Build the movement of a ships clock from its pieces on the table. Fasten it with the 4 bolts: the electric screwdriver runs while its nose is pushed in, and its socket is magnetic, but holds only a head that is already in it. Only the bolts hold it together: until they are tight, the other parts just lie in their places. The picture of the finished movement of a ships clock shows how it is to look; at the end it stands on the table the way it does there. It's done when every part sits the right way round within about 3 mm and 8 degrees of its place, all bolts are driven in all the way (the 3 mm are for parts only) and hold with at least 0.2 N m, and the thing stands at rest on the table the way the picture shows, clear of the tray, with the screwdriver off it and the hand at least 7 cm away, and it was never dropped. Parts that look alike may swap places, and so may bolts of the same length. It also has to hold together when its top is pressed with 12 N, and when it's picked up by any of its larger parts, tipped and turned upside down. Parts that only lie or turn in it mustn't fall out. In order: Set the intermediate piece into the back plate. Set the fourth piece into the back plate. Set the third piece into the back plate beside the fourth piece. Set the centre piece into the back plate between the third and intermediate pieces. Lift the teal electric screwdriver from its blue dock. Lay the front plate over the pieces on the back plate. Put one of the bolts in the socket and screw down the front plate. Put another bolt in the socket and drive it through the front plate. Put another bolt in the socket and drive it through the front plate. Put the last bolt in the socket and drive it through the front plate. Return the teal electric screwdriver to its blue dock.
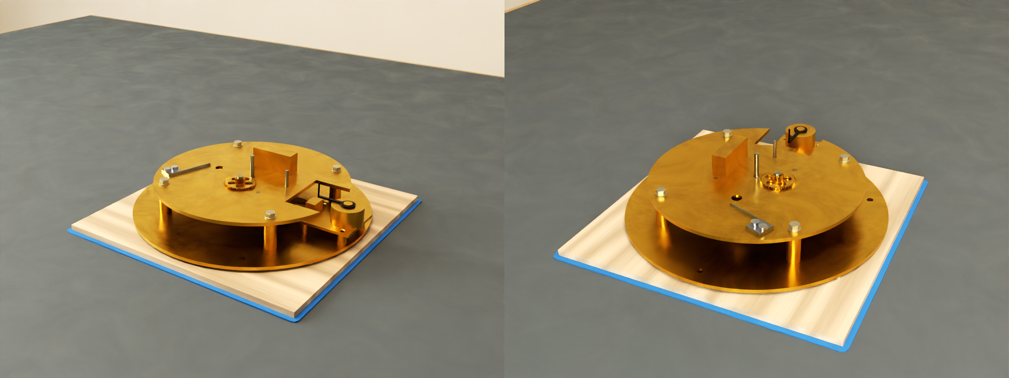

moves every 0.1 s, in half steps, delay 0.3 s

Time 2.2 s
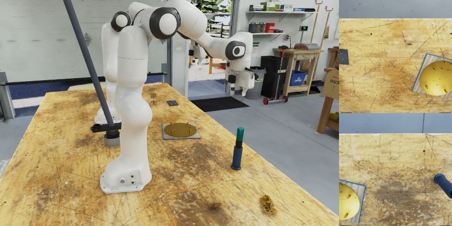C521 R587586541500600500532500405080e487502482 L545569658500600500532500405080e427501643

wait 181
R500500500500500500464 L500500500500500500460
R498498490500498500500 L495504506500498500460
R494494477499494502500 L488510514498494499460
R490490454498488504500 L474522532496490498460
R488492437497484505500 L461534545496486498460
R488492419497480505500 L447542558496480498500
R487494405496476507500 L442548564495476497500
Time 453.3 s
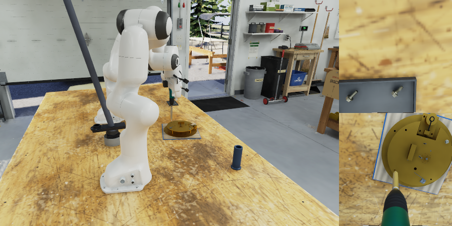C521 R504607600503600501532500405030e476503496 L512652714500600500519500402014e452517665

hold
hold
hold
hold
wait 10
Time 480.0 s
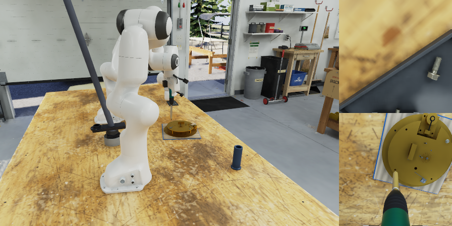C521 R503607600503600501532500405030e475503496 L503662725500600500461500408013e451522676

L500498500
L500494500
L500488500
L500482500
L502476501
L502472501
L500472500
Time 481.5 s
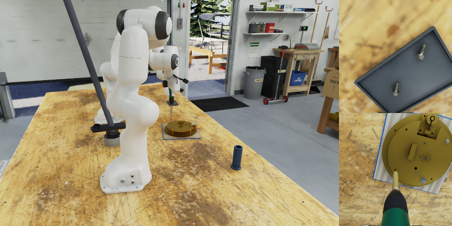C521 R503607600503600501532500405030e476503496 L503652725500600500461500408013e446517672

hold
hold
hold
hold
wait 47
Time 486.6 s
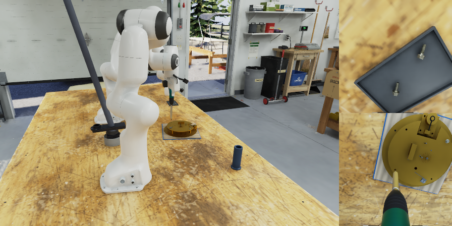C521 R503607600503600501532500405030e475503496 L503652725500600500461500408013e446517672

hold
hold
hold
hold
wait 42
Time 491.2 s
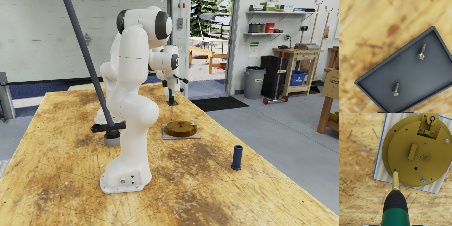C521 R503607600503600501532500405030e475503496 L503652725500600500461500408013e446517672

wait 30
L501502498500502500503
R502500501 L502506496500506500500
R502504501 L505512496500510500496
R502510501 L507518495500516500500
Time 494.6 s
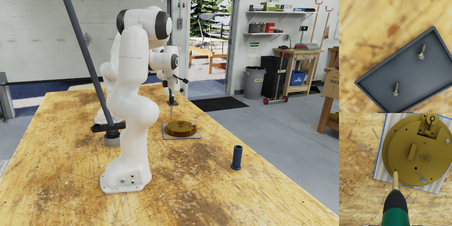C521 R503607600503600501532500405030e475503496 L503653725500600500461500408016e446517672

R500512500 L509524491500522500500
R498512499 L509526491500522500500
R500512500 L508522493500518500500
R501512498 L505518498500510500500
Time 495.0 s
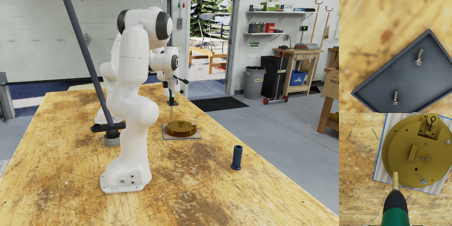C521 R504609600503600501532500405030e476504497 L505656724500600500450500413012e448519674

R501510498 L503512499500504500500
R500510500 L501508498
R500514500 L501508498
R500514500 L500506500
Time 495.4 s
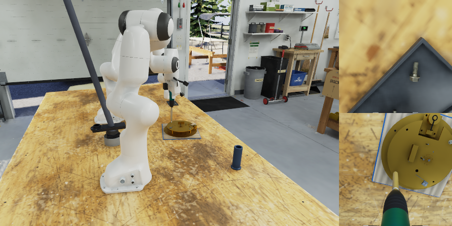C521 R504611600503600501532500405030e477504498 L506660723500600500443500418012e450521676

R500516500 L499504502
R500514500 L501502503
R500506500 L500504500
hold
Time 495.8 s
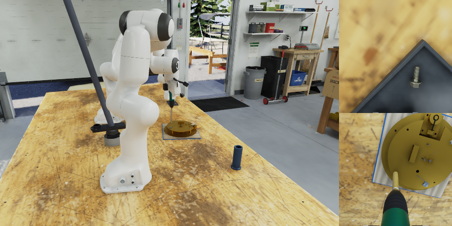C521 R504613601502600501532500405030e478505499 L506661723500600500443500418012e451522676

L498502499
hold
hold
L498500499500502500488
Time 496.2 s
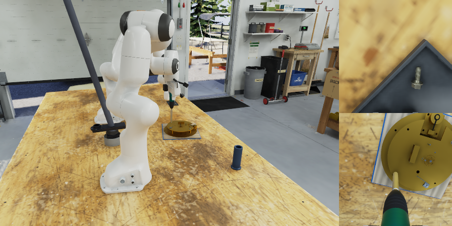C521 R504613601502600501532500405029e478505499 L506662723500600500443500418012e451522676

hold
L500500500
R500506500
hold
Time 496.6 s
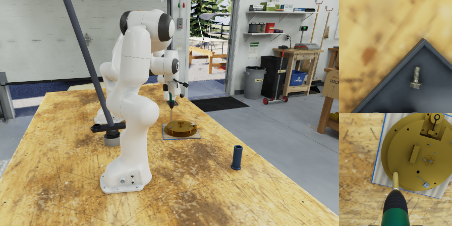C521 R504613601503600501532500405029e478505499 L506662723500600500442500419003e451522677

hold
hold
L500498500
L502494501
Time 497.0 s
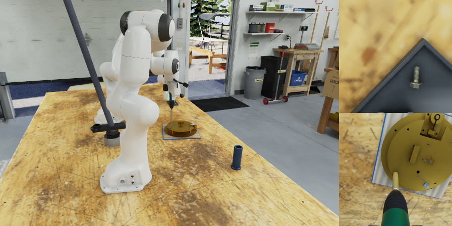C521 R504613601503600501532500405029e478505499 L506662723500600500442500418003e451522677

L502486501
L500478500
L500474500
L502474501
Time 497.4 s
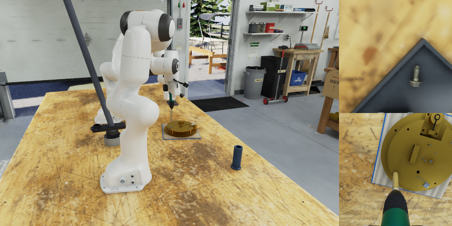C521 R504613601503600501532500405029e478505499 L506661723500600500442500418003e450522676

L502480501
L500486500
hold
L500496500
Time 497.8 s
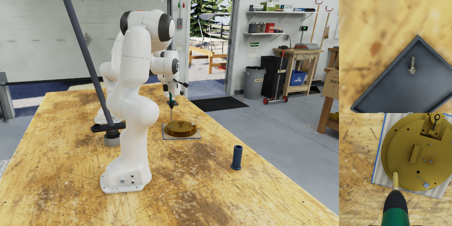C521 R504613601503600501532500405029e478505499 L506655723500600500442500418003e448519674

hold
hold
hold
hold
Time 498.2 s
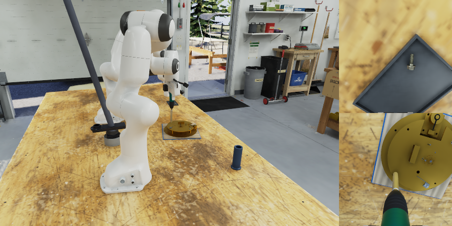C521 R504613601503600501532500405029e478505499 L506654723500600500442500418003e447518674

hold
hold
hold
hold
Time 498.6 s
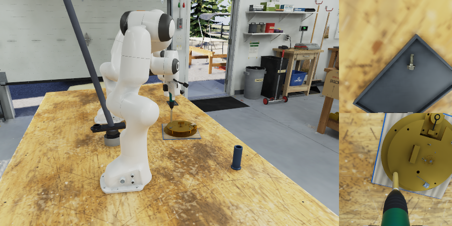C521 R504613601503600501532500405029e478505499 L506654723500600500442500418003e447518674

hold
hold
hold
hold
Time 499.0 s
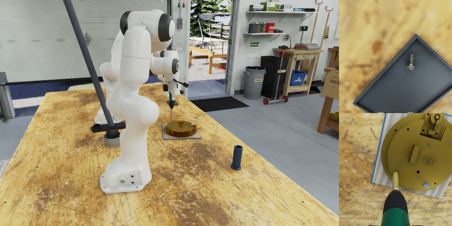C521 R504613601503600501532500405029e478505499 L506654723500600500442500418003e447518674

hold
hold
hold
hold
